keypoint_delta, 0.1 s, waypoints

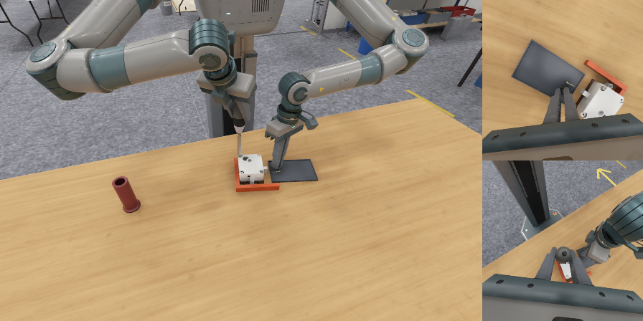R -1 388 599, 22 87 45, 90 0 -44, 32. L 120 572 591, -9 99 -9, -71 -12 -69, 8. Base. Camera 589, 0 69 73, 100 0 0

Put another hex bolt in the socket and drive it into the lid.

R501500500507499496490500503 L500504498506501510494499498 B500500500
